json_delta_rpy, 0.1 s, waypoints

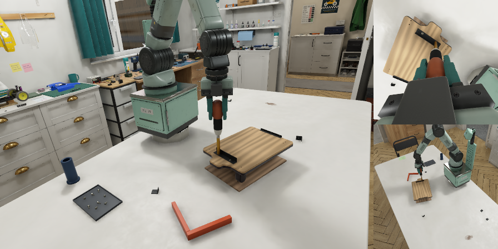R 374 -165 233, 0 0 -100, -89 -46 0, 34. Camera 717 -763 517, -57 71 -41, 80 59 -8

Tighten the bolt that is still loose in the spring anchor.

{"arm": {"position": {"x": -0.2, "y": 0.1, "z": 1.1}, "rotation": {"roll": 0.0, "pitch": 0.2, "yaw": 0.0}, "grip": 0.00}}
